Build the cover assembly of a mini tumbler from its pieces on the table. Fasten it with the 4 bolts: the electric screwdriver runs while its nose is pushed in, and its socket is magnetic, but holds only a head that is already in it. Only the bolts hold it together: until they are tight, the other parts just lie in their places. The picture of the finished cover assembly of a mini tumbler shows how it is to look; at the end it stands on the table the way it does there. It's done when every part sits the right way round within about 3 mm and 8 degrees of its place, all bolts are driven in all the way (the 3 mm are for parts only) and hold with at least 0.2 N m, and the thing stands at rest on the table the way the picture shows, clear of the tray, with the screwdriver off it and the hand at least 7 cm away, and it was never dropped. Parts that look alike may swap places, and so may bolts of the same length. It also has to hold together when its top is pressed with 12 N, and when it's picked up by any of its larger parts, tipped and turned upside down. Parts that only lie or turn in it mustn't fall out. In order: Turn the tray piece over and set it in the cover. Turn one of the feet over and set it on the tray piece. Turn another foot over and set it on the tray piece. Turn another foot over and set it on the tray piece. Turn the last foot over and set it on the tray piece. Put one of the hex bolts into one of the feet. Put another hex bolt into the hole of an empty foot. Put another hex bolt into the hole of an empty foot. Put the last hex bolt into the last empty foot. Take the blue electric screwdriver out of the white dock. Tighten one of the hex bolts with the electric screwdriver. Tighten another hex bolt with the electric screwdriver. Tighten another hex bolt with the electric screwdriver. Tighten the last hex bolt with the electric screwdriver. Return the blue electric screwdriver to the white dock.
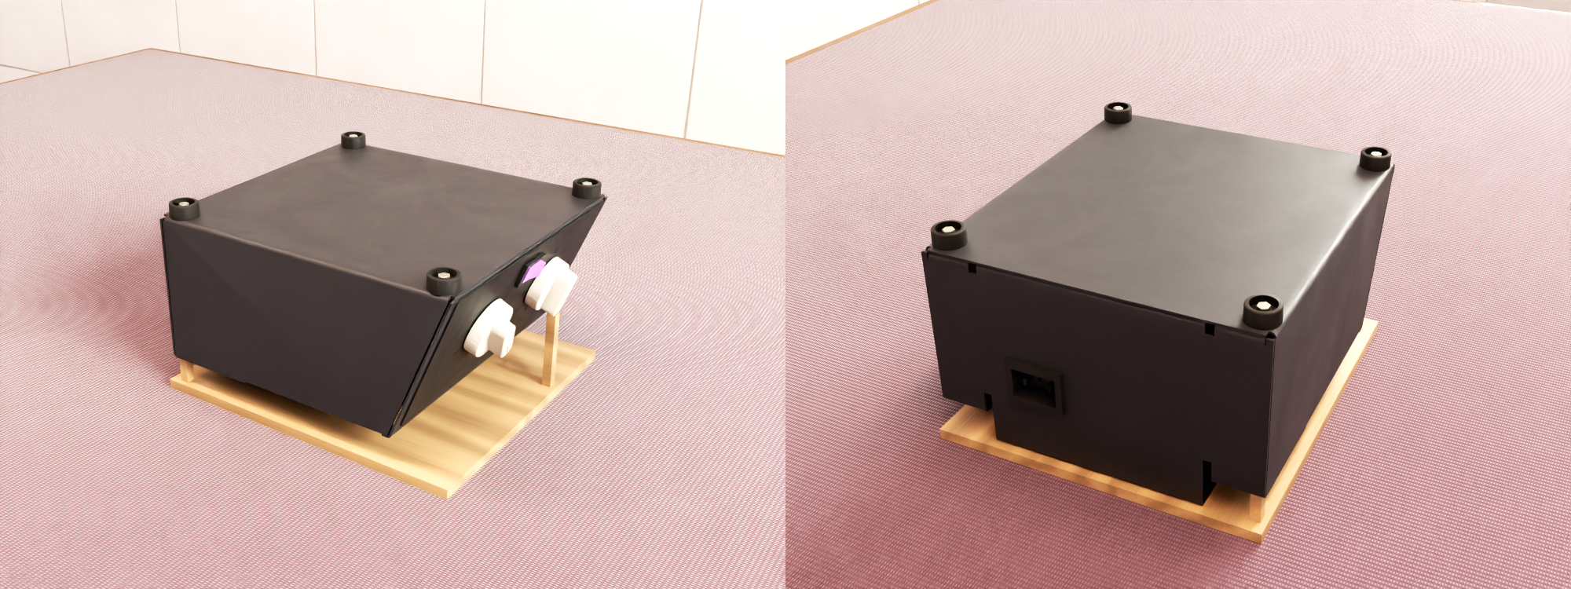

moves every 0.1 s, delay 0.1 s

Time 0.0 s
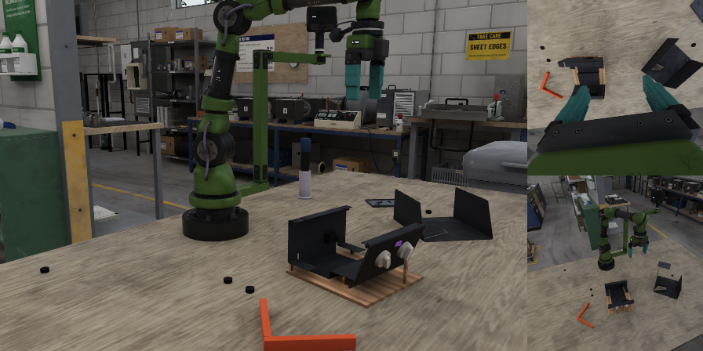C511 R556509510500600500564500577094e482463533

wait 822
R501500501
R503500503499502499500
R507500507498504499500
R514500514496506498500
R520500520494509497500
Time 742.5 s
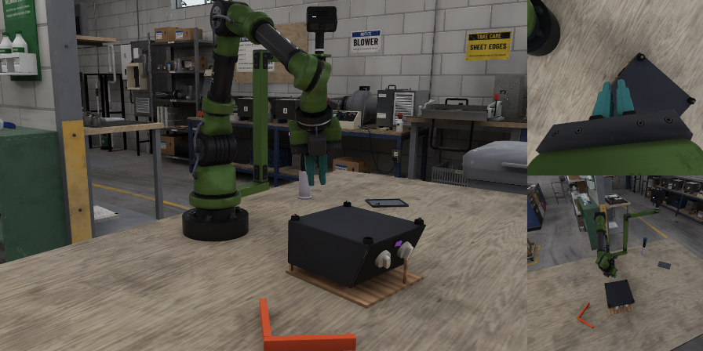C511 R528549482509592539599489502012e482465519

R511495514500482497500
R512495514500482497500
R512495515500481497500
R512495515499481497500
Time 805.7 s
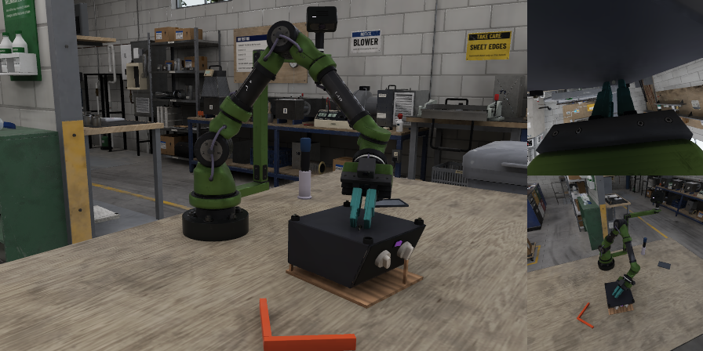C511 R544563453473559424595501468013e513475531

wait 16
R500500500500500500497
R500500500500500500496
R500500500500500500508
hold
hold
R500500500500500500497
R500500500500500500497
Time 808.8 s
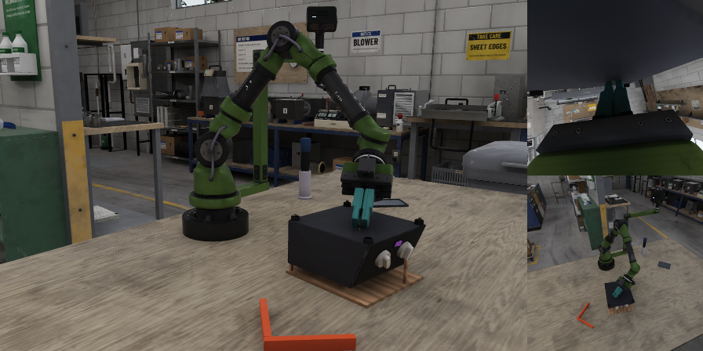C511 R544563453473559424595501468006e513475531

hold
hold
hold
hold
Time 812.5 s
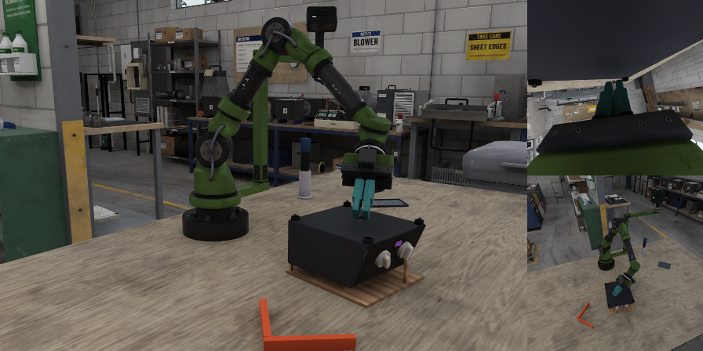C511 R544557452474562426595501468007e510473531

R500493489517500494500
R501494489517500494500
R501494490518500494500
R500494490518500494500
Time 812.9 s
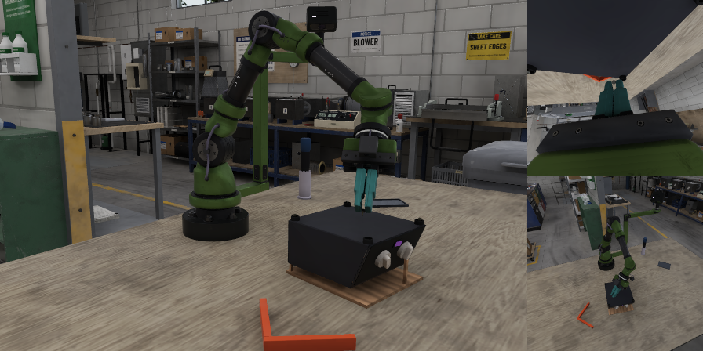C511 R544554448480580444595501468007e503470525

R500496490518500493500
R500498490518500493500
R499499490518500494500
R499500490518500494500
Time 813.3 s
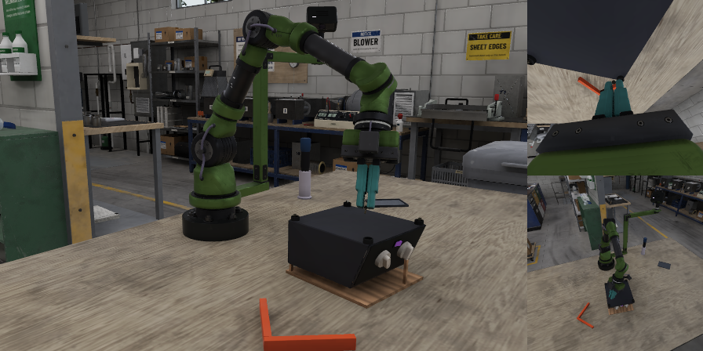C511 R544553444489594468594500467007e501471517

R499502490518499494500
R499502490518499494500
R499504490517500494500
R499506491517500493500
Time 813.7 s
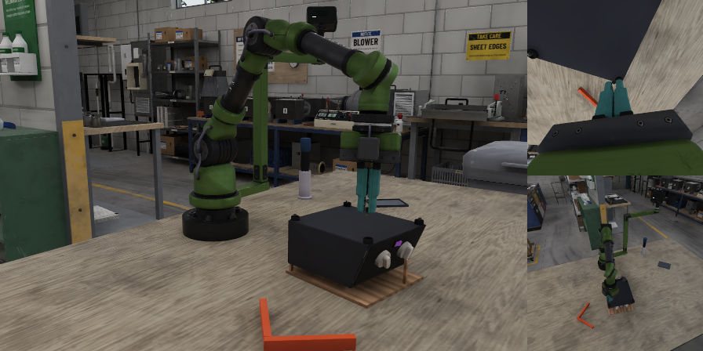C511 R543553439497600494595501468007e501476505

R498507490518500493500
R498507490518500494500
R499508490518500494500
R499508490517500494500
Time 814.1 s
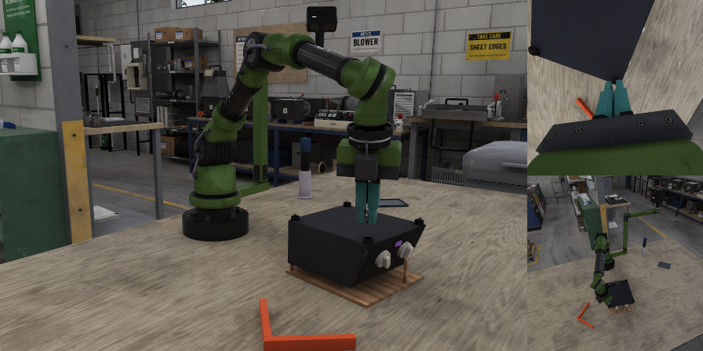C511 R543556435507598521595500468007e501485492

R498509491515500495500
R499509494512500496500
R500506497507501498500
R500502499502501499500
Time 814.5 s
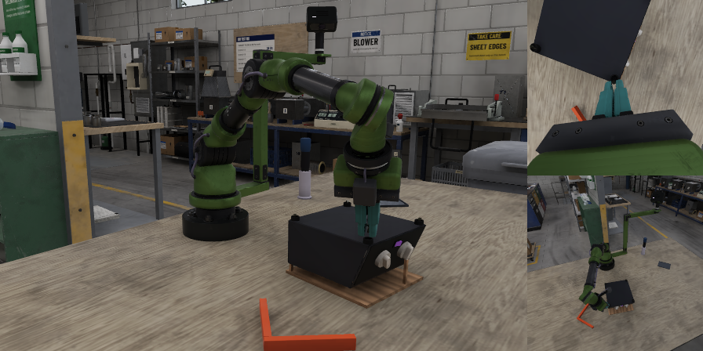C511 R542560432514590540595500468007e501498479

hold
hold
hold
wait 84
R500502501
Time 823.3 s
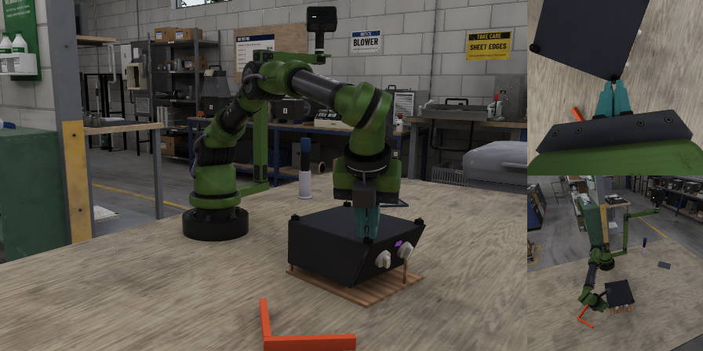C511 R542560432514590541594500467007e501499478

R501506504
R502509505
R501507504
hold
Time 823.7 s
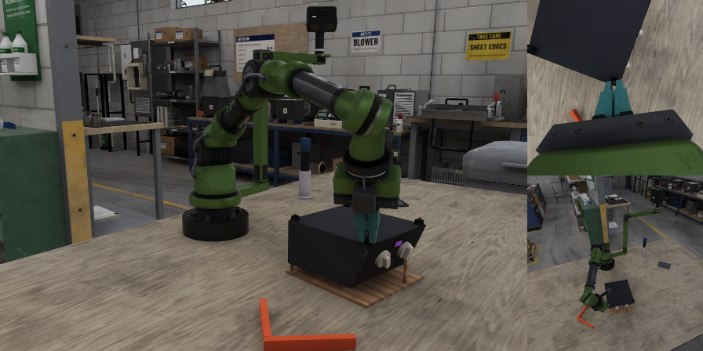C511 R543562433514590541594500467007e501498479

hold
R500500500
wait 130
R500501500
R500503500500500499500
R500503500
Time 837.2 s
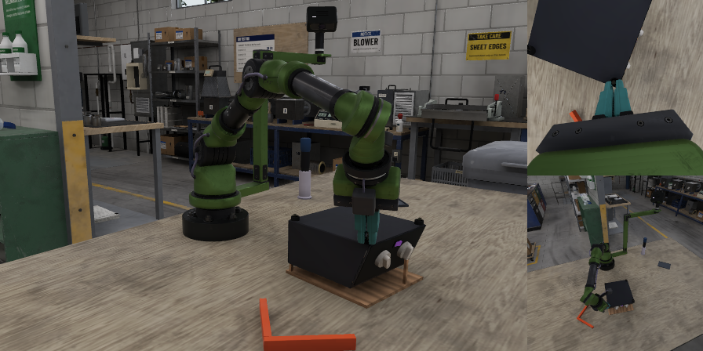C511 R543563434514590541594500467007e501498479

hold
R501501500
hold
R500500500
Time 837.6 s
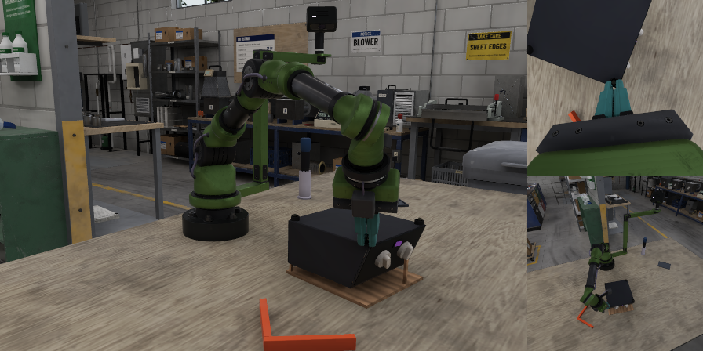C511 R543564434515590541594499467007e501498479

hold
hold
R500500500500500500514
R500500500500500500505
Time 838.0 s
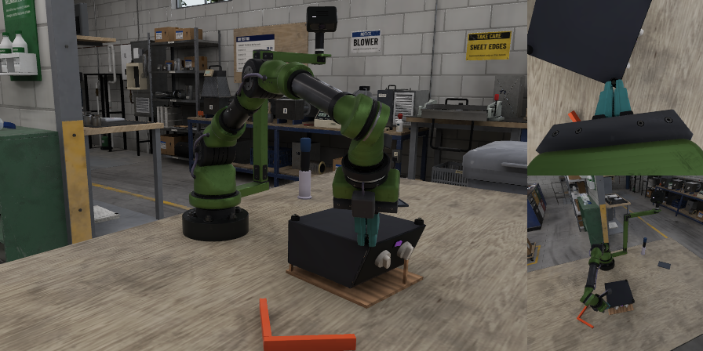C511 R543564434515590541594499467007e501498479

hold
hold
hold
hold
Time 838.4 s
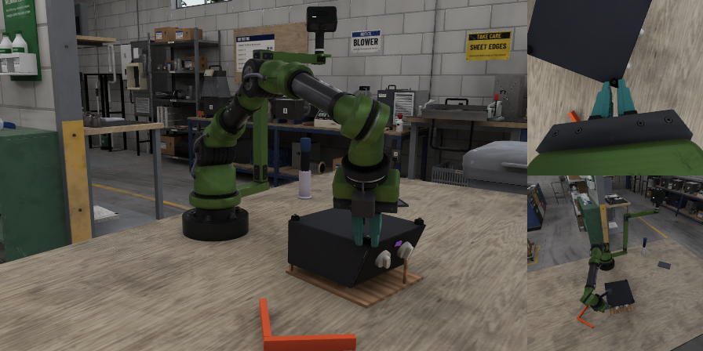C511 R543564434515590541594499467012e501498479

hold
hold
hold
hold
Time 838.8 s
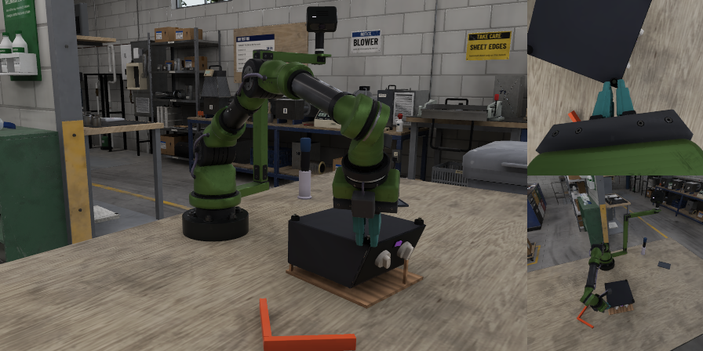C511 R543564434515590541594499467012e501498479

hold
hold
hold
hold
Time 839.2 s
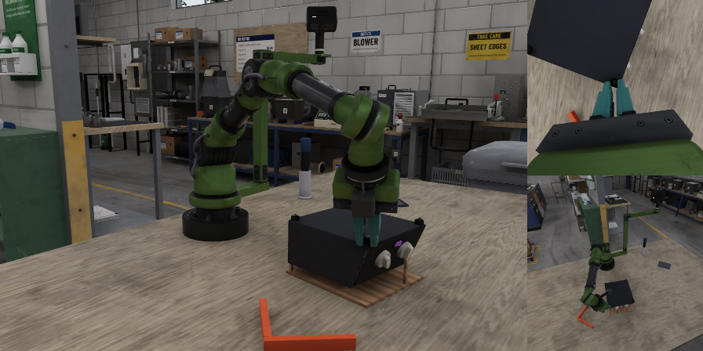C511 R543564434515590541594499467012e501498479

hold
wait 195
R500499500
R500490501
R501481502500499500540
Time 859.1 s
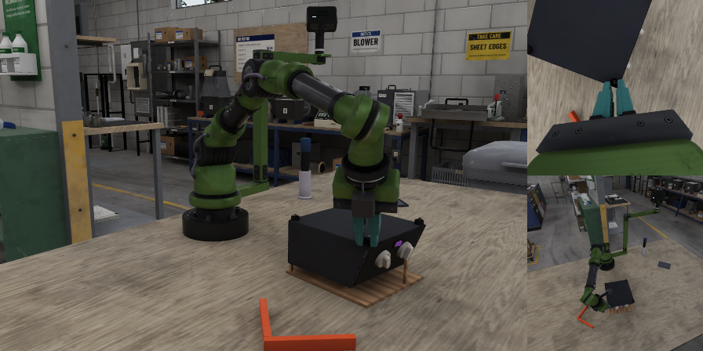C511 R543564434515590541594499467012e501498479

R503481510500494498540
R506487520501488496540
R508492526501484496540
R508495529501482496538
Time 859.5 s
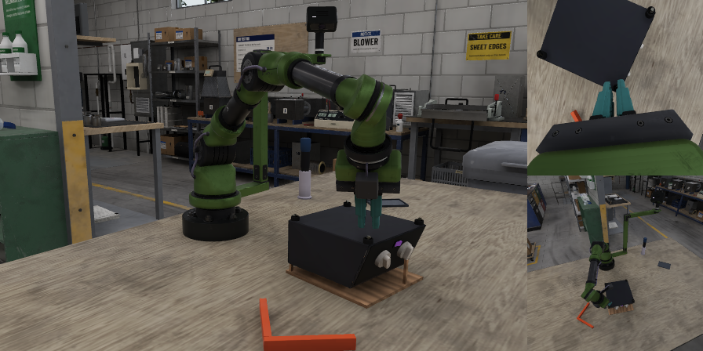C511 R544556438514589542597496476016e500494482

R509495530502482495500
R509495529502482495500
R508496529501482495500
R507497530501482495500
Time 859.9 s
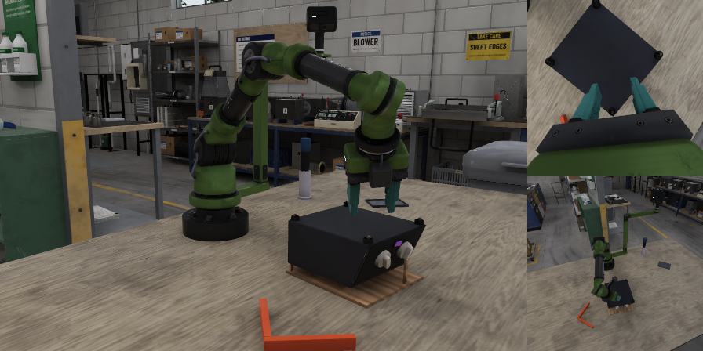C511 R548554450508588547599489502054e501489487

R507496531502482495500
R507495531502482495500
R507496530502482495500
R506496530502482495500
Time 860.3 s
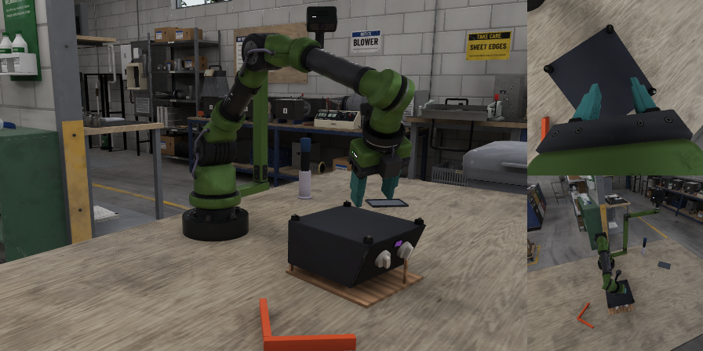C511 R551553464502586550594481528054e501484492

R506496530502483494500
R506495530502483494500
R505496530502482495500
R505496530502482495500
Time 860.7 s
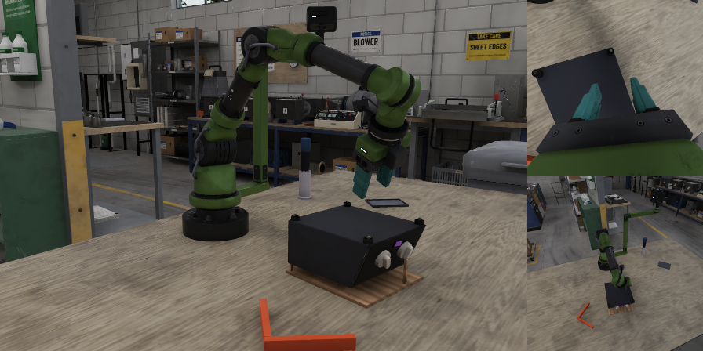C511 R554551477496585552582473551054e501480497

R504496530502483494500
R504495531502483494500
R503495531503482494500
R503496531503482494500
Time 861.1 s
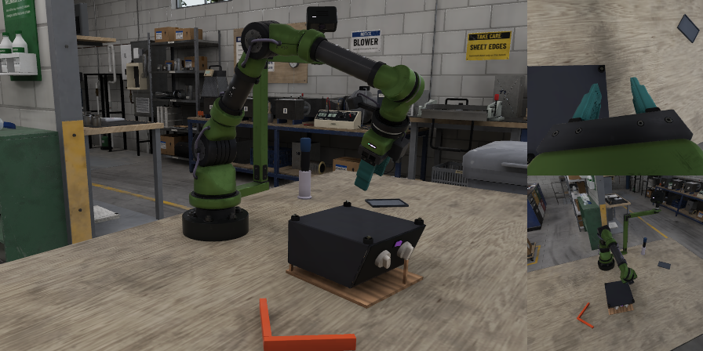C511 R555549490489585552563465570054e500477501

R502496530503483495500
R502495530502483494500
R502496530502482494500
R502497530503482494500
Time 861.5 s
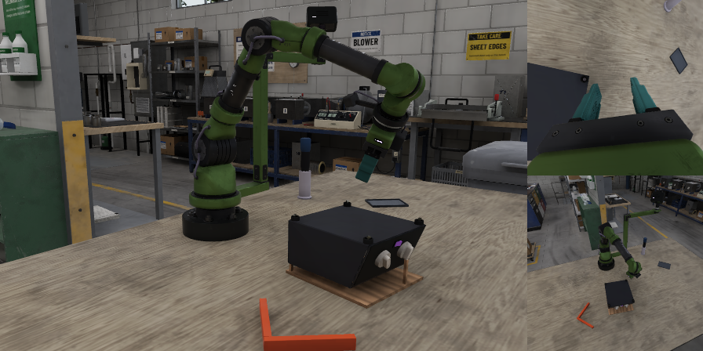C511 R556547503483584552539458582054e500475506

R501496529503483494500
R501495529503483494500
R500496530503483494500
R500496530503483494500
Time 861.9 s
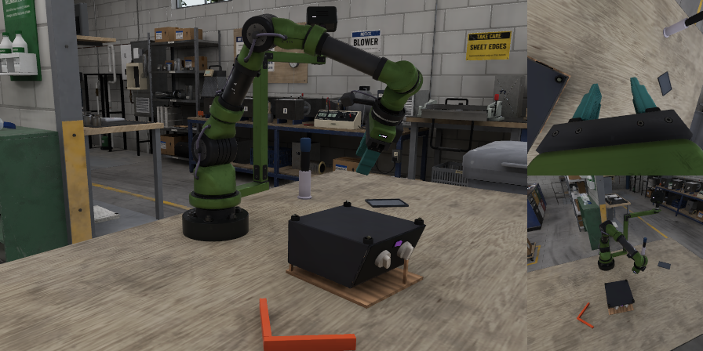C511 R557546516477584550512452587054e500473510

R500496530504483494500
R500496529504483494500
R499497529503483494500
R499497529503482494500
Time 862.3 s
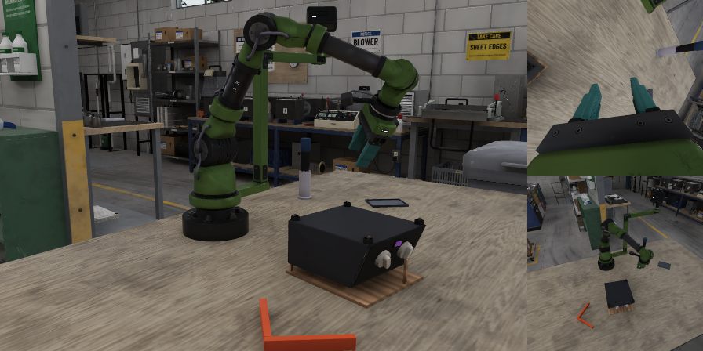C511 R557544529472584547485448584054e500472513

R499496529504483494500
R498496529504483494500
R497496529504483494500
R497497528504483494500
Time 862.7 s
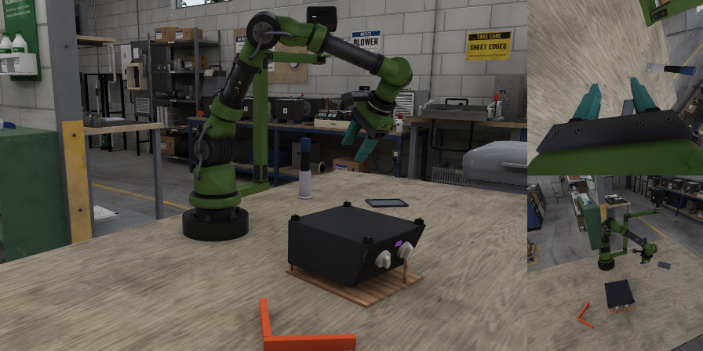C511 R556542542467584543459446574054e501471516

R497497528504483494500
R497497528504483493500
R497497528504483493500
R497497528504483494500
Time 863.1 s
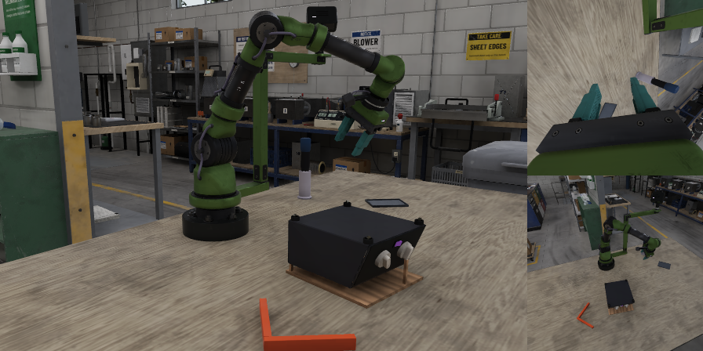C511 R555541554465585539437447557054e501471519

R496497528505483494500
R496497528505483494500
R496497527504483494500
R496498526504483494500
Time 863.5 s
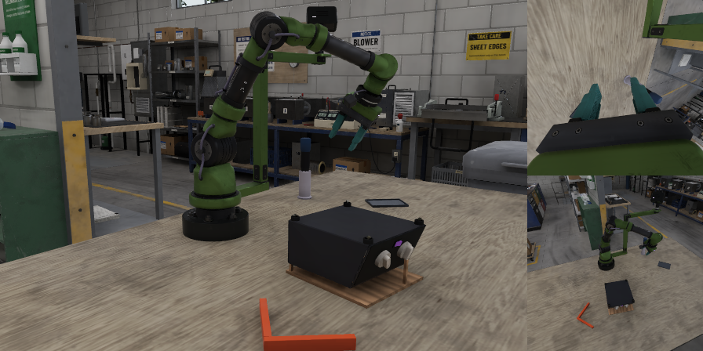C511 R553540566463586536420451535054e503471522

R495497526505483494500
R495497526505484494500
R495497526505484494500
R494497526505483494500
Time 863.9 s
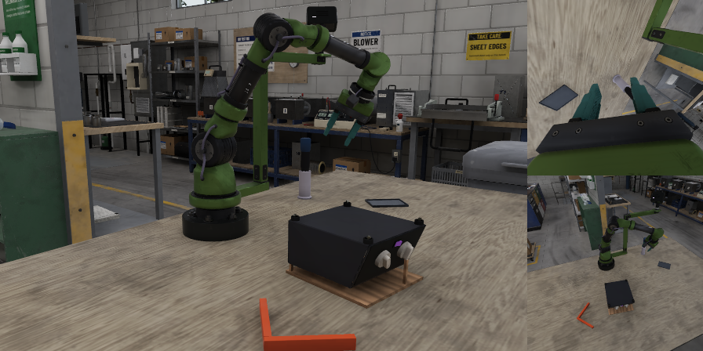C511 R551539577462587532410457510054e506472524

R494497526505483493500
R494497526505483493500
R494498526506483494500
R494498526506484494500
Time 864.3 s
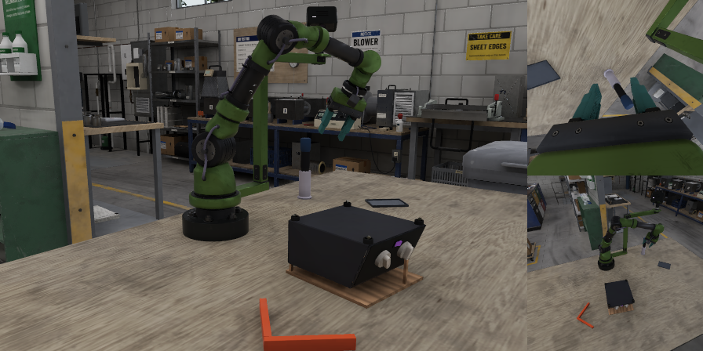C511 R549537589463588528407466483054e508473527

R494498526505484494500
R493497525505483494500
R492497524506483494500
R493497524506484494500
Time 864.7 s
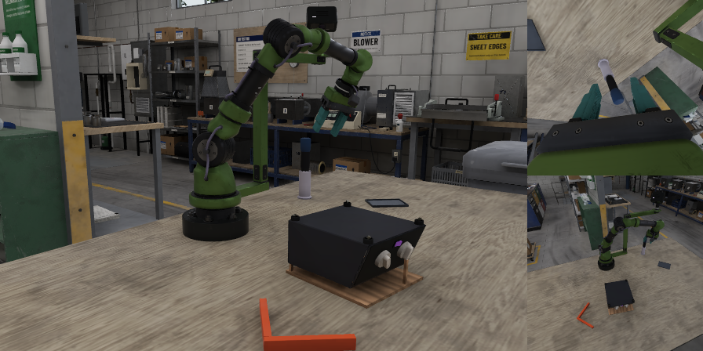C511 R546537600464589526412477458054e512475531

R493497524506484494500
R493497524506483494500
R493497524506483494500
R492498524505484494500
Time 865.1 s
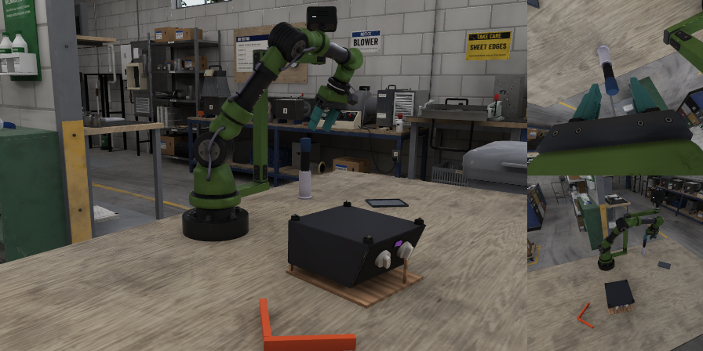C511 R543535610465590525424489436054e515477535

R492502521504487494500
R491508518504490496500
R493512512502494498500
R494513506
